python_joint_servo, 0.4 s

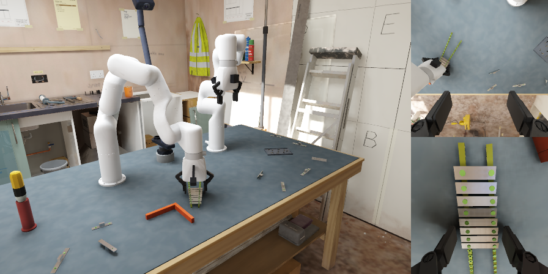R joints 67 18 -32 137 19 29 -123, 420 -96 25, 0 0 -100, -62 -78 0, 76. L joints 62 -25 -23 115 -10 88 -139, 364 145 374, 0 0 -100, 0 100 0, 89. Camera 1304 -710 613, -75 58 -31, 61 79 -2
right.servo_j([1.169, 0.308, -0.564, 2.389, 0.337, 0.513, -2.142])
right.gripper.move(0.076)
left.servo_j([1.077, -0.444, -0.398, 2.012, -0.167, 1.544, -2.422])
left.gripper.move(0.089)

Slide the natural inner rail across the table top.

right.servo_j([1.167, 0.311, -0.561, 2.389, 0.340, 0.510, -2.144])
right.gripper.move(0.060)
